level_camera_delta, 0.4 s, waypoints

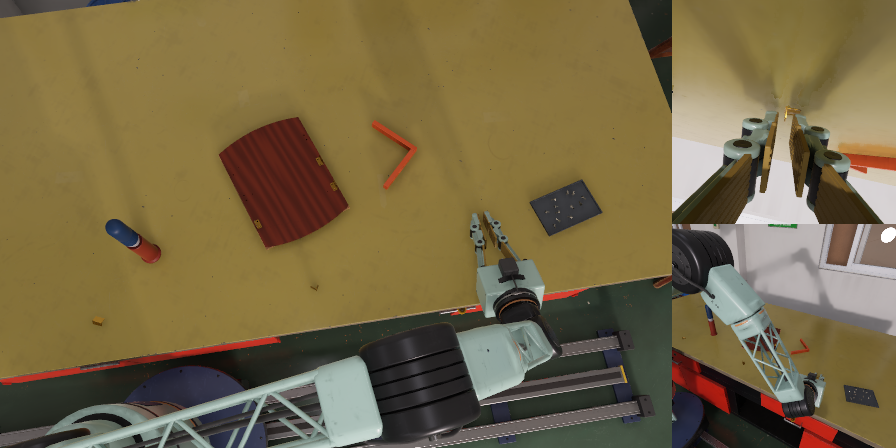R 340 1205 376, -8 50 87, -99 9 -14, 14. Base. Camera 1235, -1 95 30, 100 1 0

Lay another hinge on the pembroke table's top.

R500502502498500500486
